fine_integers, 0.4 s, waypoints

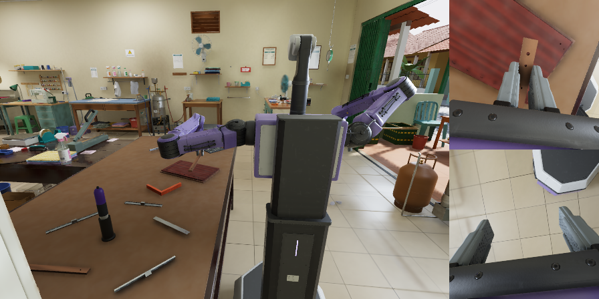R 372 -330 176, -43 0 -90, 0 100 0, 94. L 352 477 134, 21 0 -98, -1 -100 0, 18. Base. Camera -859 206 581, 94 10 -33, 10 -100 0
37187,-33042,17576,-28,-27001,19,9400,35151,47657,13352,-31208,154,-3341,1811,0,0,0

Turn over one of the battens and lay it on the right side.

37178,-33047,17577,-23,-27004,22,9400,33476,47350,12468,-30670,8219,-3300,0,-22,0,7
